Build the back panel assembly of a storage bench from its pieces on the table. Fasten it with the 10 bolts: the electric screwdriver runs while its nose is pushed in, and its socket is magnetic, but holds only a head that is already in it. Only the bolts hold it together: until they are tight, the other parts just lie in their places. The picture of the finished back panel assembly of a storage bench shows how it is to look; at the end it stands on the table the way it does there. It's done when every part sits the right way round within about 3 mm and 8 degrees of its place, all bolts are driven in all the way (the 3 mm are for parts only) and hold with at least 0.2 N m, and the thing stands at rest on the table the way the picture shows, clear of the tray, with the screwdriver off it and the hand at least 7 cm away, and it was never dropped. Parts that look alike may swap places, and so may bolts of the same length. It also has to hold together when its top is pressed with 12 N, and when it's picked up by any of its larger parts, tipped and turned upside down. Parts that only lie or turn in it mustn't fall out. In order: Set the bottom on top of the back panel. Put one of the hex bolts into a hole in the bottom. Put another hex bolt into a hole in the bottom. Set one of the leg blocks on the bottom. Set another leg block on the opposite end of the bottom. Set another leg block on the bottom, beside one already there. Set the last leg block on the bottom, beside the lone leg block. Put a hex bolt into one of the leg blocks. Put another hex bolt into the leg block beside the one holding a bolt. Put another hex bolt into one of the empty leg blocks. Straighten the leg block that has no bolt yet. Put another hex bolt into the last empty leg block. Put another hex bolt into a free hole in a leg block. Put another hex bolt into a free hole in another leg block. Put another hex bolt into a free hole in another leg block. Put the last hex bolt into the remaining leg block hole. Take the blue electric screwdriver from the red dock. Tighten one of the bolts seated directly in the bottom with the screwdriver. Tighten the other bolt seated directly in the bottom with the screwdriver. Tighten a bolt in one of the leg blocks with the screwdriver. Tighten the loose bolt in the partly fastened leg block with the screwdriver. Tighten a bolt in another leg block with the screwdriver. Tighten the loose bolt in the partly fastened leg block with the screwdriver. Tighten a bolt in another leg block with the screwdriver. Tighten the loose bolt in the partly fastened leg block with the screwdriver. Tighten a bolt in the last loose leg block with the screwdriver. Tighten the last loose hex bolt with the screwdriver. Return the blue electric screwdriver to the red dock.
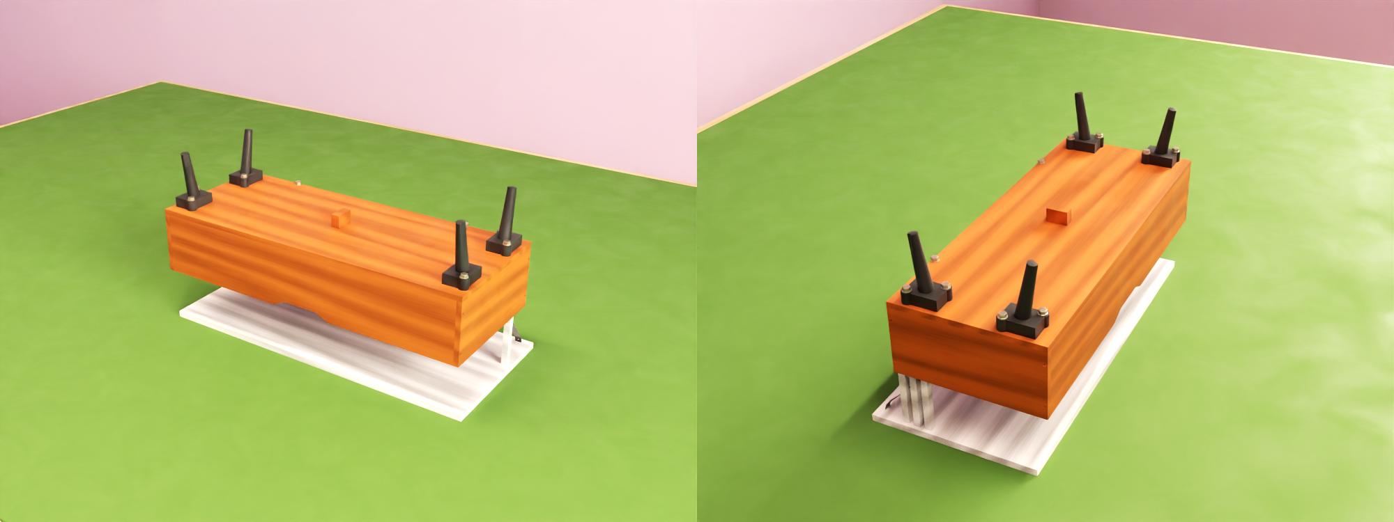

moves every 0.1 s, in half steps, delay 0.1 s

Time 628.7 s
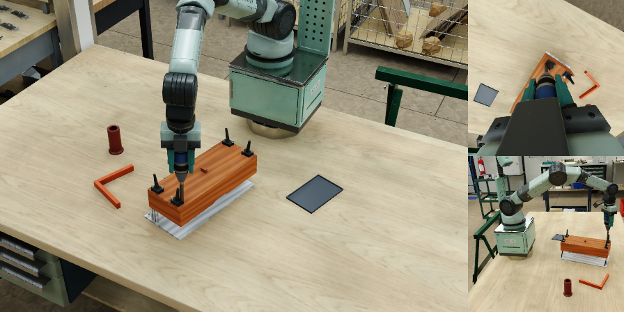C537 R468751569496600498400496495037e482666646

hold
hold
hold
hold
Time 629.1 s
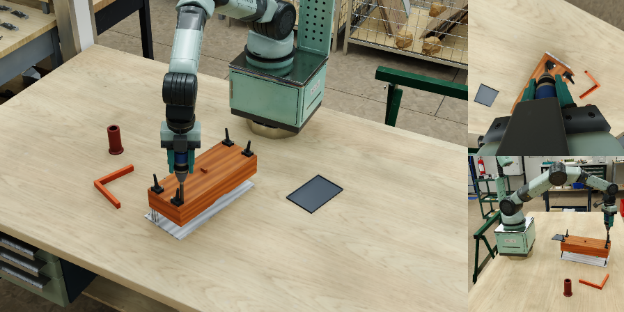C537 R468751569496600498400496496037e482666646

hold
hold
hold
hold
